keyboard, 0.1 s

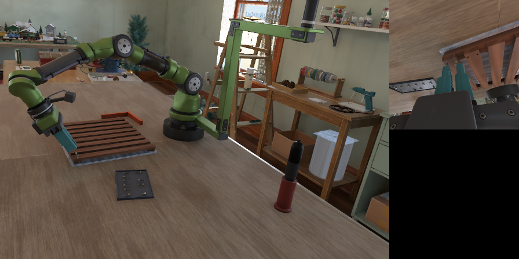R -329 416 856, 48 85 19, -34 -1 94, 10. Camera 476, 4 36 93, 99 -11 0

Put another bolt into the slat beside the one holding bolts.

> d15 r5 s7 i1 j6
